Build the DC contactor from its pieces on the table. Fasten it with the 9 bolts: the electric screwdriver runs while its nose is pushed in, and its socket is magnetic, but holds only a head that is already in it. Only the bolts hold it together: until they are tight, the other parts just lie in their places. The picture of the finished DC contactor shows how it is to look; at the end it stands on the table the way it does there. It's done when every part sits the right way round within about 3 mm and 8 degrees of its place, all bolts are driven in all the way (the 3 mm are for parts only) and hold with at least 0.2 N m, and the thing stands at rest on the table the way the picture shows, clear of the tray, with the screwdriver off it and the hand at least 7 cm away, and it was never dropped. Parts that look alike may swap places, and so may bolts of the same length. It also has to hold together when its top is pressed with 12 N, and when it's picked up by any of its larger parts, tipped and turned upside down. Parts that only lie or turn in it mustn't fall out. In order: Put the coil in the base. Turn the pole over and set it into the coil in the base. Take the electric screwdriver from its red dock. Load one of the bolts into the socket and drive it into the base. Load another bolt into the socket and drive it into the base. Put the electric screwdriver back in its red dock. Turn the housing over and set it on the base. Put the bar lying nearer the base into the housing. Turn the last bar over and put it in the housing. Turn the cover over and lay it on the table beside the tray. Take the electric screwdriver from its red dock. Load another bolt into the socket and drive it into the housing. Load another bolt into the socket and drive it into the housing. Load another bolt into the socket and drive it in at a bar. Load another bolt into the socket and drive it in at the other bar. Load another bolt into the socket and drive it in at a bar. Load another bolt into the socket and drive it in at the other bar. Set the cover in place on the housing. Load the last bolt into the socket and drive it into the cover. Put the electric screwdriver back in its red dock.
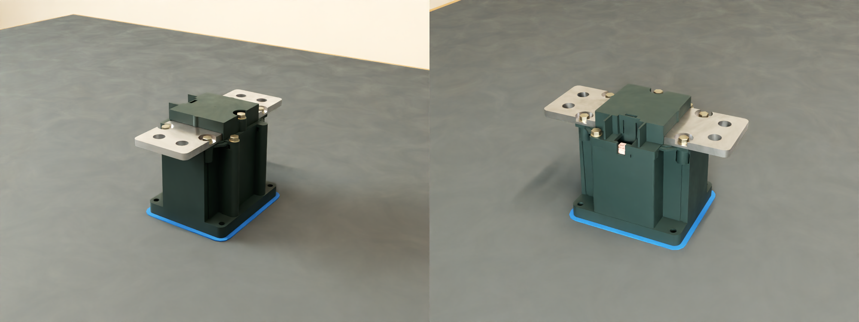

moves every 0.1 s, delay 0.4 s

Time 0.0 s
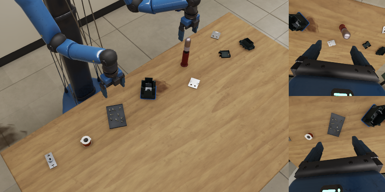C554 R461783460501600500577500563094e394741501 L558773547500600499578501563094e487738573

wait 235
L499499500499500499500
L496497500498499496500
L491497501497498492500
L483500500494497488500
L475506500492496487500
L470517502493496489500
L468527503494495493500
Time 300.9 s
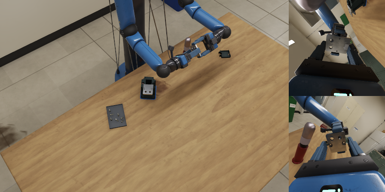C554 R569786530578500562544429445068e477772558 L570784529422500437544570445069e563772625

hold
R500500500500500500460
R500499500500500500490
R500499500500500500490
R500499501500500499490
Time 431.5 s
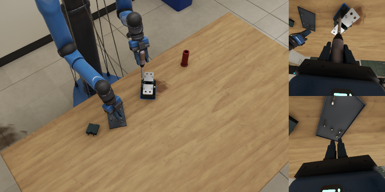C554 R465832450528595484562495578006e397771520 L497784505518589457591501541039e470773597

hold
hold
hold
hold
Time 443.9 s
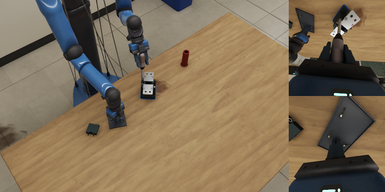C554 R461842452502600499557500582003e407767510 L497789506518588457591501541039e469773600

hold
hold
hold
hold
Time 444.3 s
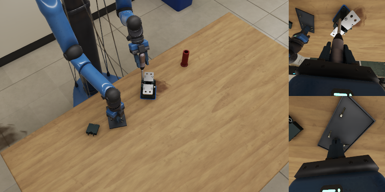C554 R461842452502600499557500582003e407767510 L497789506518588457591501541039e469773600

hold
hold
L500505501
hold
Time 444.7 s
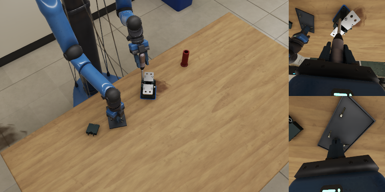C554 R461842452502600499557500582003e407767510 L497789506518588457591501541039e469773600

hold
hold
hold
hold
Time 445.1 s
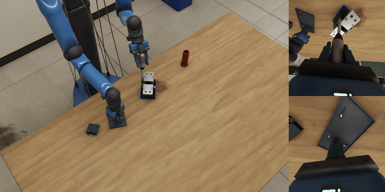C554 R461842452502600499557500582003e407767510 L497789506518588457591501541039e469773600

hold
hold
hold
hold
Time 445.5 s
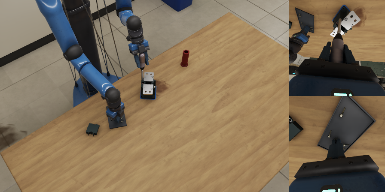C554 R461842452502600499557500582003e407767510 L497789506518588457591501541039e469773600

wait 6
R500499500 L500503500
R500497500 L500502500
R500490499 L500499500
R500483499500500499500 L499495500
R501479501502503497500 L499488501
R503479504505508495500 L499478500
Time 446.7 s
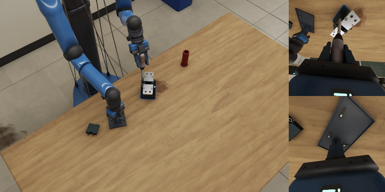C554 R461842452502600499557500582003e407767510 L497789506518588457591501541039e469773600

R505484506508514491500 L497474495
R506491507511519487500 L495476487
R508495508514523485500 L492483475500501500500
R509497508516524485500 L488489464499501500500
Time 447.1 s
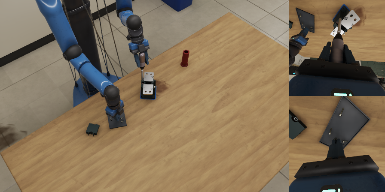C554 R461835452504600500559498581003e405768511 L497787506518588457591501541039e470773599

R509497507518524486500 L485492458499501500500
R508497508519524488500 L483494455
R507497508520523489500 L482495455499500500500
R507496508521522489500 L483496456
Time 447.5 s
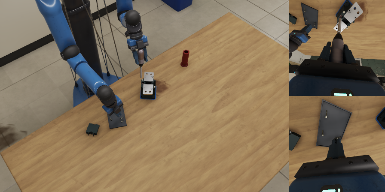C554 R464830455523596512576474560003e402769512 L494777500517588457592501540039e472772588

R507495508523521490500 L486499465500500500500
R507496507524521491500 L489502475
R508495506524520491500 L494505486500499500500
R508494507525519492500 L498507495
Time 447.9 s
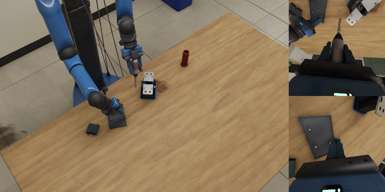C554 R467829458548584525583447518003e399769512 L487775480517588456592501540039e471768571

R507494507526518493500 L500506499
R506495506526518493500 L501504501
R506495506527517493500
R506495505528516493500 L500500500
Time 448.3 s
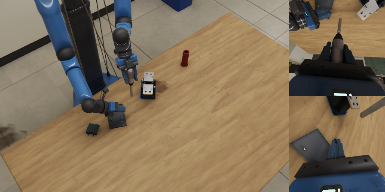C554 R471827461569564534572438470003e396770511 L483776467518589457591501540039e470764562

R505495505528515494500
R505495505528514494500
R507495506526512494500
R508494507522509495500
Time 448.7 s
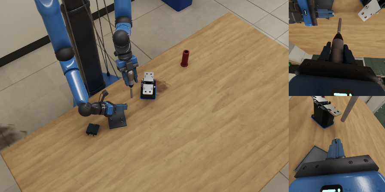C554 R474825464584541534552453429003e395770512 L483778467518588457591501541039e470764563

R510494508515506497500
R511494509508504498500
R510495508504502499500
R506497506
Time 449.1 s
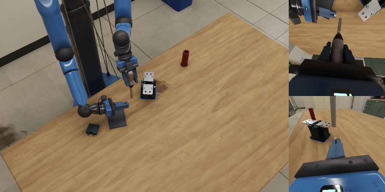C554 R476823466594519528531485406003e395770513 L483779467518588457591501541039e470764563

R503499503
R501499501
hold
hold
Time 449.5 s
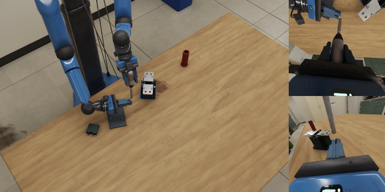C554 R481821470596512524524500403003e394771516 L483778467518588457591501541039e470764563

hold
hold
hold
hold
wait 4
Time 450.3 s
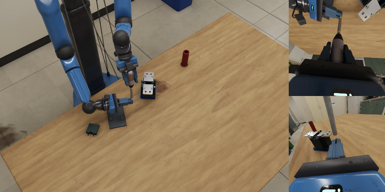C554 R482820471596512524524500403003e394771516 L483779467518588457591501541039e470764563

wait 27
L500500501
L500502501
L500503502
L500504502
L500503501
L500502501
hold
L499500501
